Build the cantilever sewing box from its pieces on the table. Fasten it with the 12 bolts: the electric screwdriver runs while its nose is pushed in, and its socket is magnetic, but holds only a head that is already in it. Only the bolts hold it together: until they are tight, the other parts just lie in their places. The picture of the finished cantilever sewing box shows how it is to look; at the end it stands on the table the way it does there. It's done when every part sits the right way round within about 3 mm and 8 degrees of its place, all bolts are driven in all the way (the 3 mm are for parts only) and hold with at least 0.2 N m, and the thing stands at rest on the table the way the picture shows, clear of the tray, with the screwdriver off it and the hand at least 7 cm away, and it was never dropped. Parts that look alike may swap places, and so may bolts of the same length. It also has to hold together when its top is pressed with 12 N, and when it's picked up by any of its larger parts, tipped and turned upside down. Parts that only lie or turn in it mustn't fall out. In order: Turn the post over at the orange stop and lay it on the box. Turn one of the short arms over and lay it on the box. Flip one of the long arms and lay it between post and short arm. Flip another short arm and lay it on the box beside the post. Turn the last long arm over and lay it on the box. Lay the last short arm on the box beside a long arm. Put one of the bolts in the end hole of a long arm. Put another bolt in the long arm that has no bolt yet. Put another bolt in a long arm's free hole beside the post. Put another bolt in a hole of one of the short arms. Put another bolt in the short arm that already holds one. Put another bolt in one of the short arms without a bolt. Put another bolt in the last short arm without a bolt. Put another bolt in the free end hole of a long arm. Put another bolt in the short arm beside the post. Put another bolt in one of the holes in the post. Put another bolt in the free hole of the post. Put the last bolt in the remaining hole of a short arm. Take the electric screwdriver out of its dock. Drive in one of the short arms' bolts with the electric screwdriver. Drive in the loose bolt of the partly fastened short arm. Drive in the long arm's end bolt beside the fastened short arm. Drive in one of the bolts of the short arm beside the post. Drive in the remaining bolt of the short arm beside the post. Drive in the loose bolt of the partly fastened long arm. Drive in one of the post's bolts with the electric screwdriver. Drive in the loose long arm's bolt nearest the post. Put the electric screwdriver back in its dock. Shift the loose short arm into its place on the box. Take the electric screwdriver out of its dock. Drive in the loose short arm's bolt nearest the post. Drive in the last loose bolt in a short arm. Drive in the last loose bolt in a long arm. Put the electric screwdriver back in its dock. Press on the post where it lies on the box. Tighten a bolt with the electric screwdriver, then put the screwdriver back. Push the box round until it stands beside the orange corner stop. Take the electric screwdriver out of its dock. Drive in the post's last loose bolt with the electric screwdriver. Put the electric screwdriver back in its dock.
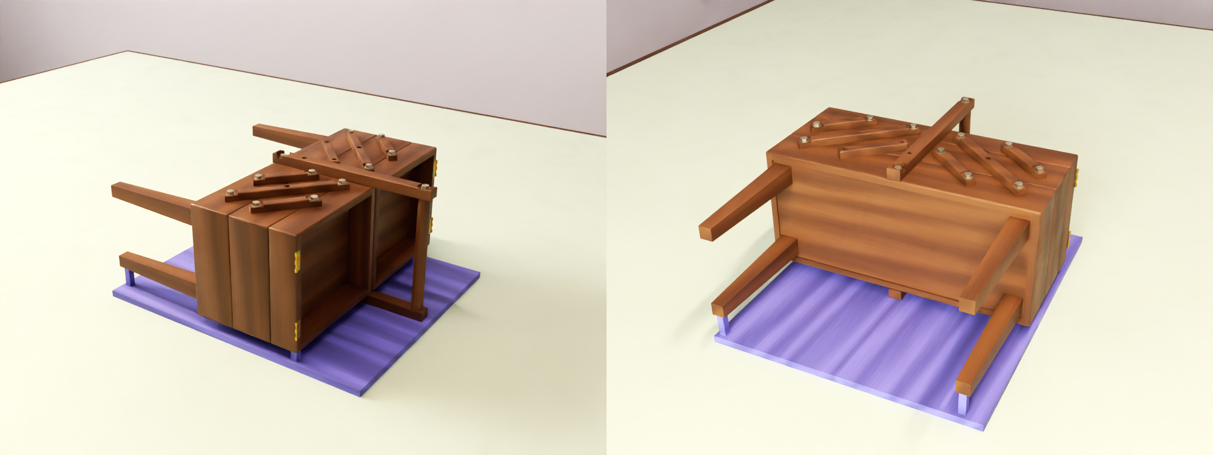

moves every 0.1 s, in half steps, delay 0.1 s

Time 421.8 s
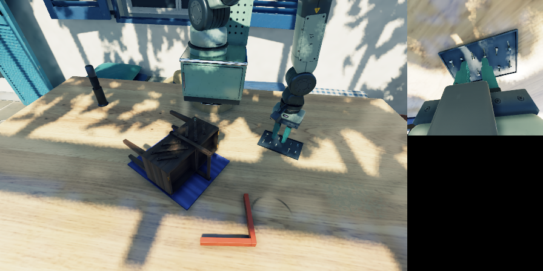C541 R573620384500600499580499440026e554482393

hold
hold
hold
hold
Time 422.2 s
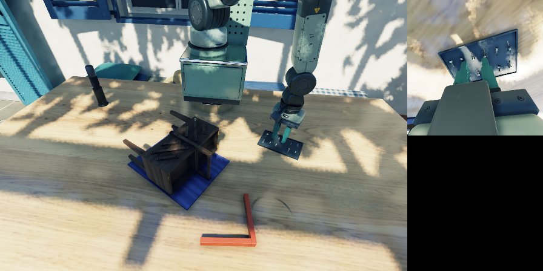C541 R573620384500600499580499440026e554482393

hold
hold
hold
hold
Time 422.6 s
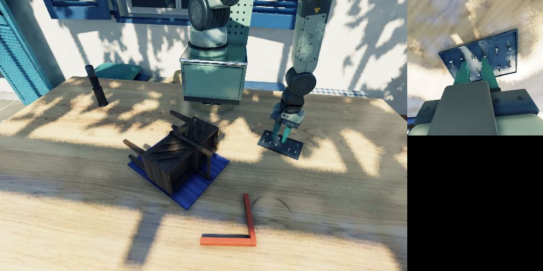C541 R573620384500600499580499440026e554482393

hold
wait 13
R500500500500500500495
R500502500500496500500
R500504500500490500487
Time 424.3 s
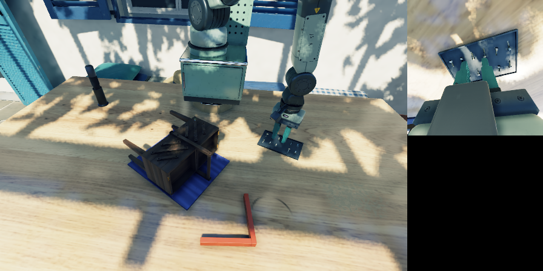C541 R573620384500600499580499440026e554482393

R500508500500484500500
R500510500500480500500
R500512500500484500500
R500510500500492500500
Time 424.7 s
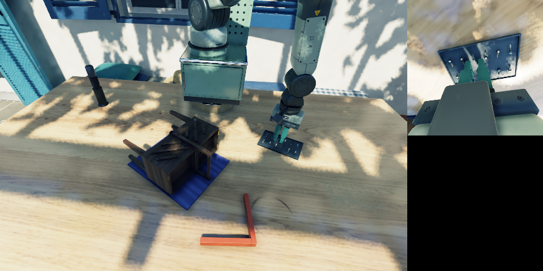C541 R573622384500600499586499448013e554484392

R500508500
R500506500
R500504500
hold
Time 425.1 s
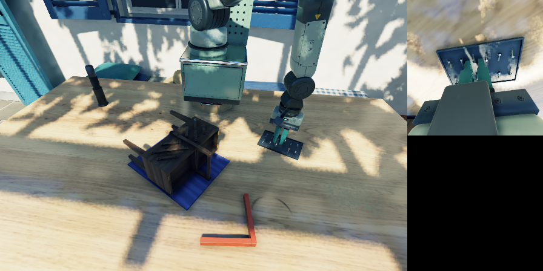C541 R573623384500600499587500451013e555485392

hold
R500500500500500500487
hold
hold
hold
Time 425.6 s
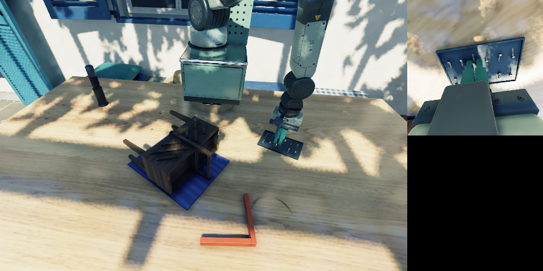C541 R573624384500600499587500451006e555485392

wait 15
R500498500
R500494500
R500490500
R500484500
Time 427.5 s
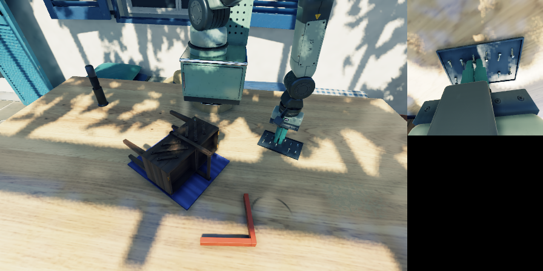C541 R573623384500600499587499451006e555485392

R497478499
R489460495497504502500
R479440490492510506500
R463424484487518509500
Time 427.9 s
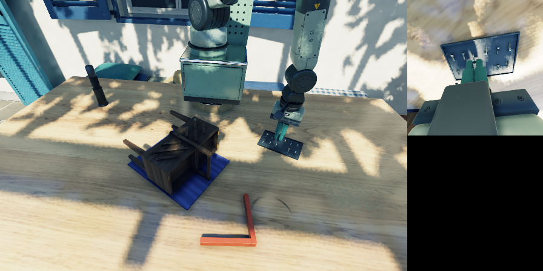C541 R571616383499600498586499450006e552481393

R448420477481524515500
R433424468477530520500
R422432463474536525500e523456576
R413440460471542529500
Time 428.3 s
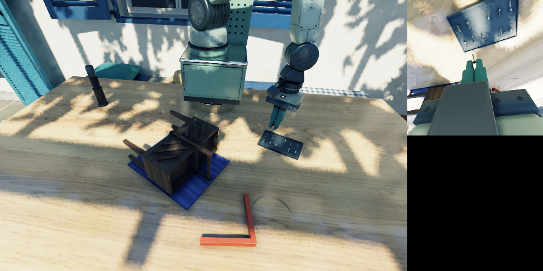C541 R560601378487598485576500435006e550467405

R409446458472542533500
R403454457473544535500
R403458457477544537500
R403464457479544541500
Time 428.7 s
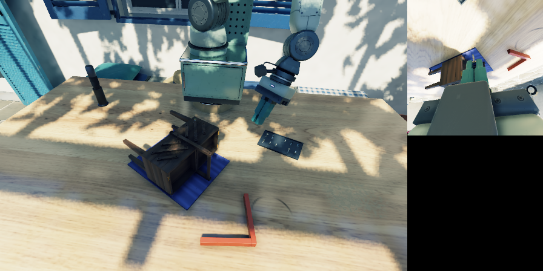C541 R541590369460588475553500415006e556463416

R403470457482544541500
R403474457485544542500
R407478459490544543500
R406484457493544543500
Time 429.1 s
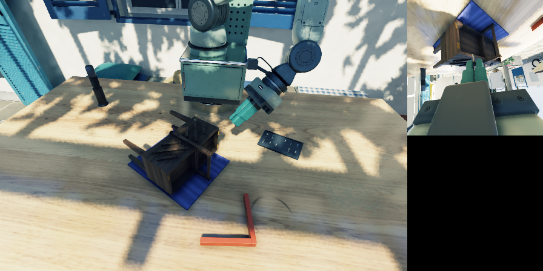C541 R521584360430570484523500403006e561470412

R407490459496542544500
R404496458499542544500e506598423
R407502459502542542500
R418508464505536535500
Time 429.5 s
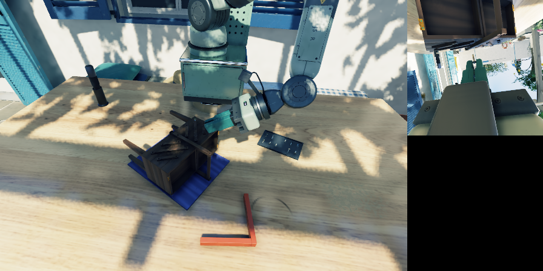C541 R502582352411544508492500400006e563487397

R431516469506530530500
R454520478505520521500
R474520486503512512500
R488512493
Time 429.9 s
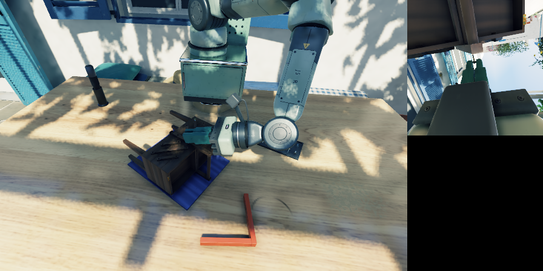C541 R489585346407526527472500404006e558507383

hold
hold
R500500500
hold
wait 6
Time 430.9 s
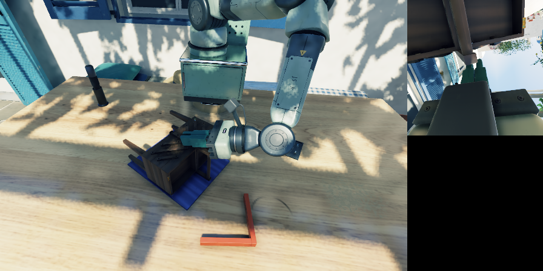C541 R488586345407526528471500404006e556510381

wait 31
R500502500
R500504500
R499506498
R499506498
R502506499
R502506499
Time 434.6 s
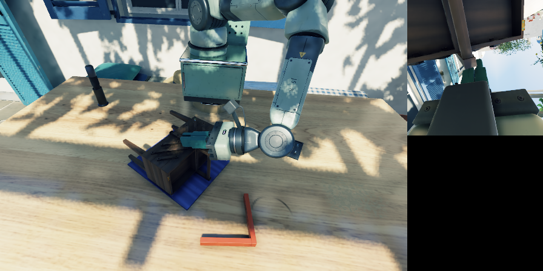C541 R488587345407526528471500404006e556511381

R500506500
R500504500
R500504500
hold
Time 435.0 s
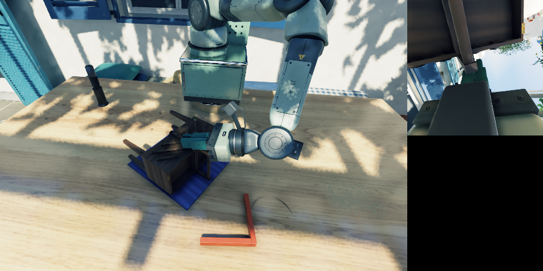C541 R488588345407526528471500404006e556512380

R500504500
hold
hold
R500502500
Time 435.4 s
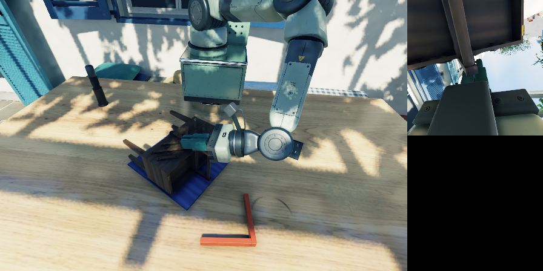C541 R488589345407526528471500404006e556512380

hold
hold
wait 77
R500500500501500502515
R500500500501500502504
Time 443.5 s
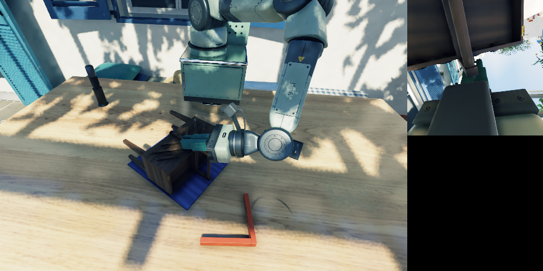C541 R488589345407526528471500404006e556512380

hold
hold
hold
R500498500
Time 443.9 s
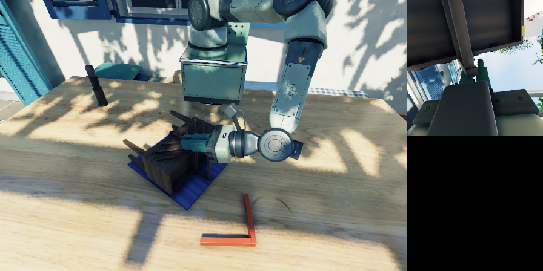C541 R488589345407525528471501404010e556513380

R500496500
R500490500
R500486500
R506484501499498498500
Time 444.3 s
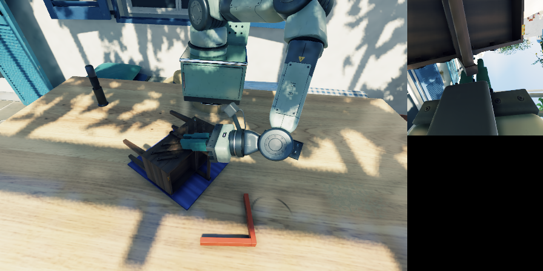C541 R488588345407525528471501404010e556512380

R511484505498496494505
R528484513497488485500
R548486521493478476504
R570496528493468468500
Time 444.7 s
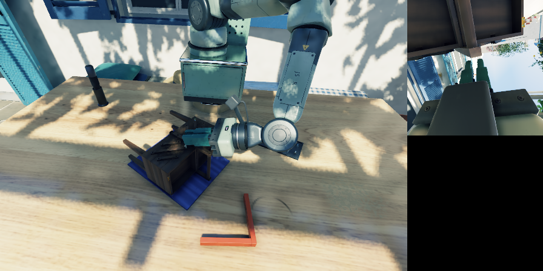C541 R491585346408530524475501403010e558506383

R578510534496464462500e530410574
R583522538498460458500
R585528539500460457504
R585532539503460457500
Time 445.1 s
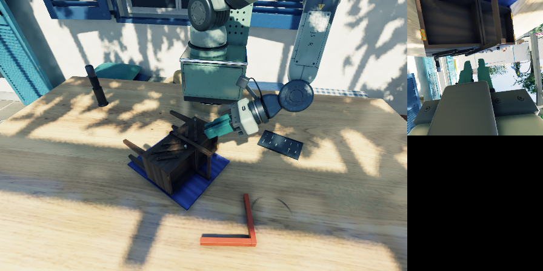C541 R506586353415553500501501400014e564487398

R582534539507462457505
R583538538511460459500
R585540537514460459500
R583542538516460460500
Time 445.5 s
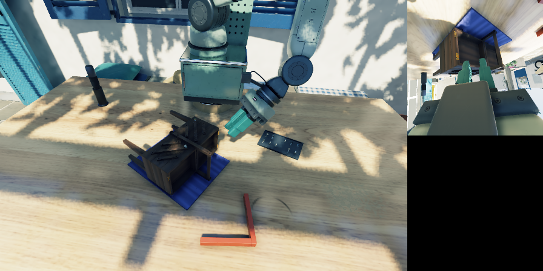C541 R523593361438576482529500404019e563476408

R581542537519462460504
R582544536522460461500
R585548537523460463500
R582552536527460465500
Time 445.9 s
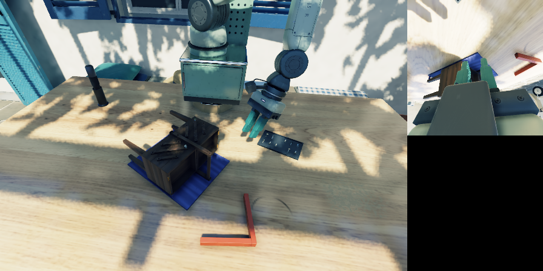C541 R541602369467592479555501417023e559471408

R578556537528462469500
R570556532525466473500
R562556528523472477506
R540542516517482486500
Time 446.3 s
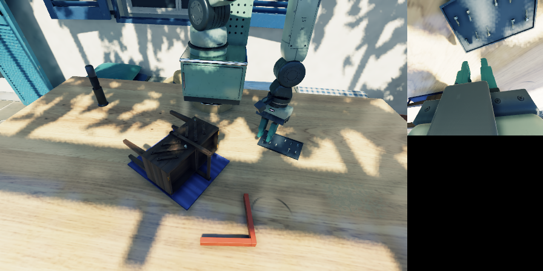C541 R557614377493599492576500435023e551475396

R520528508510488493500
R508516504505494497497
R501508502
hold
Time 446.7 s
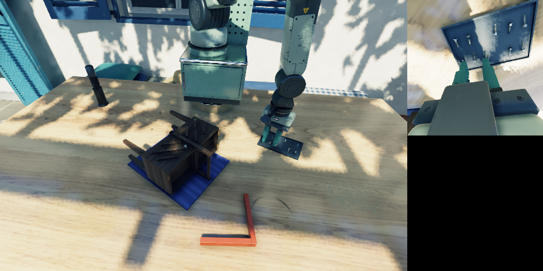C541 R563620379500600500582500443029e546482388

hold
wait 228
R500500500500500500495
R500502500
R500504500500500500487
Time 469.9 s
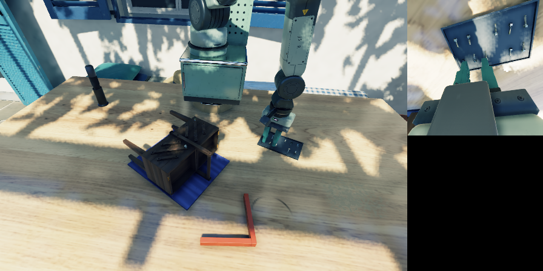C541 R563620379500600500582500443026e546482388

R502508499
R502510499500502500500
R502512499
R500510500
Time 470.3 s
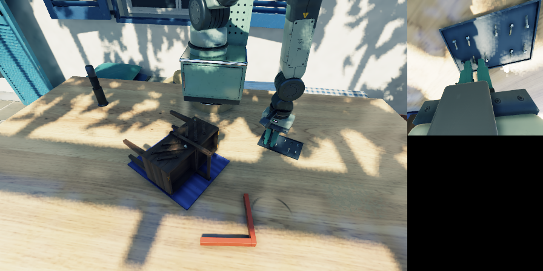C541 R563622379500600500582500442013e547483387

R500508500
R500506500
hold
hold
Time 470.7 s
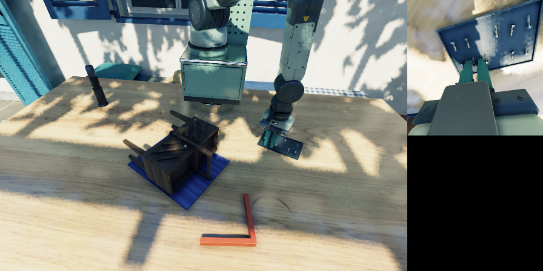C541 R563624379500600500581500442013e549485387

R500500500500500500487
hold
hold
hold
hold
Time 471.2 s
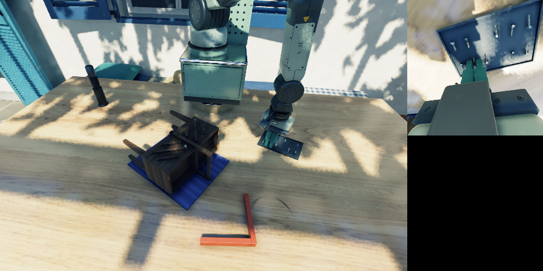C541 R563624379500600500581500442006e549485387

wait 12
R500498500
R498496501
R498492501
R498486501
R499480498
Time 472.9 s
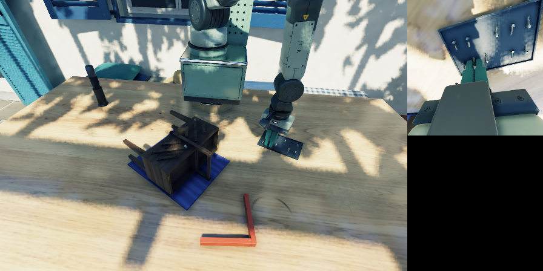C541 R563622379500600500582500442006e548484387

R495468496497502502500
R487448495493506504500
R474432491488510508500
R457422483483516514500
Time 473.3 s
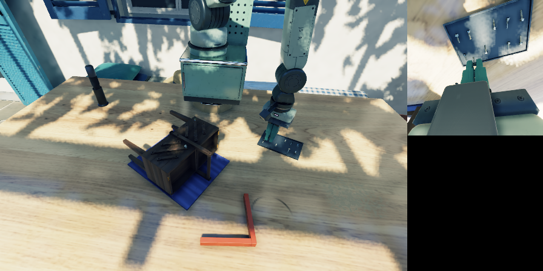C541 R561614378498600497580500440006e546478390

R445422479476520521500
R432424474471526529500
R422434471471530532500
R417444469470532535500
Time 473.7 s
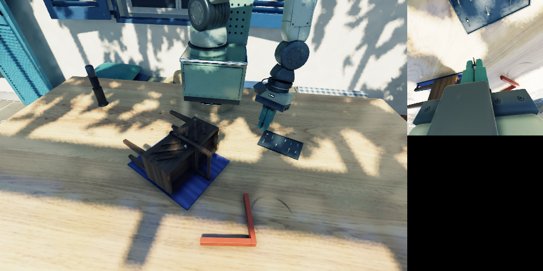C541 R549598374481596481570500428006e549465406

R414452466468532538500
R414460466470532542500
R415466468474532544500e557538517
R414470466477534545500
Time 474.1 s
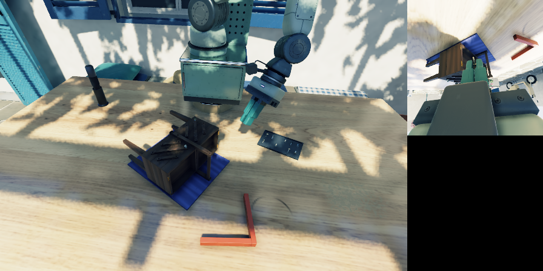C541 R531589367452582470551499414006e558465417

R414476466478534546500
R413482467481534547500
R414488469484532547500
R415496468487532545500
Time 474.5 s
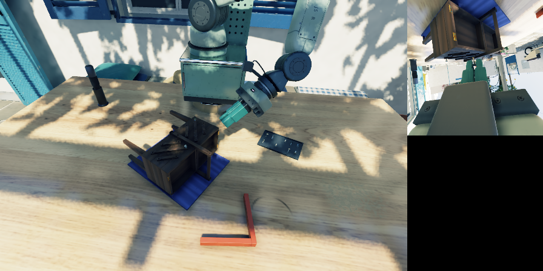C541 R514584360422558476529499404006e568477413

R419504470490530543500
R430514475494526538500
R448518480497520531500
R467518486499512520500
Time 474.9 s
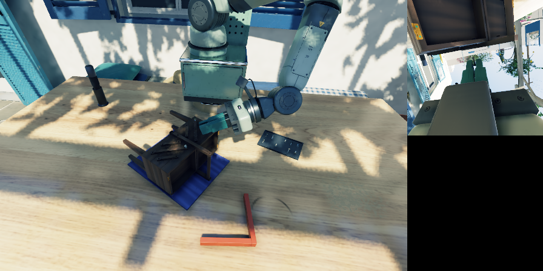C541 R498586354406532491509499400006e572496401

R484514494498506508500
hold
R499502498
hold
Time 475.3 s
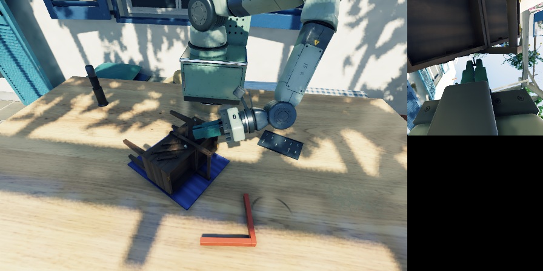C541 R495588353403525495505498400006e572505396

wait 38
R500502500
R501504502
R501506502
R501506502
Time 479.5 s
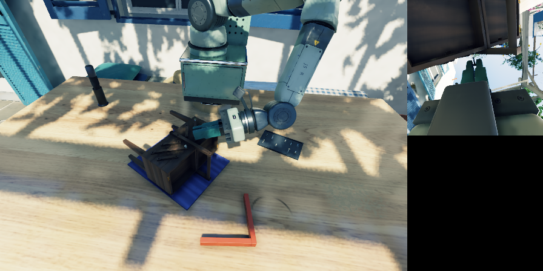C541 R495588353403526495505498400006e572505396

R500506500
hold
R500504500
hold
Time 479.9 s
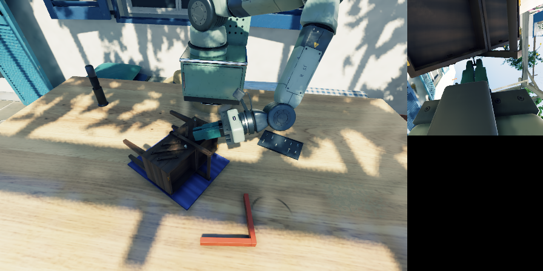C541 R495589353403526494505498400006e572506396

R500504500
hold
R500502500
R500502500
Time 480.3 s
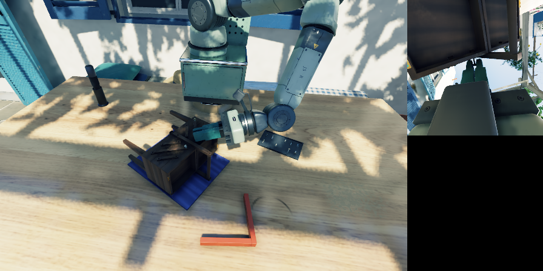C541 R495590353403526494505498400006e572506396

hold
hold
hold
hold
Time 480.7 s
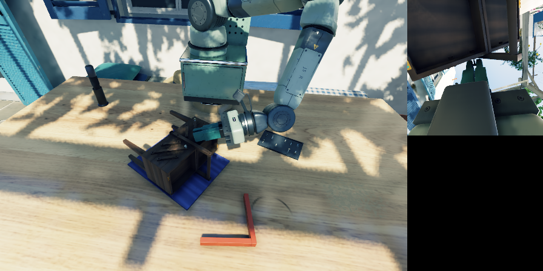C541 R495590353403525494505498400006e572507396

hold
hold
hold
hold
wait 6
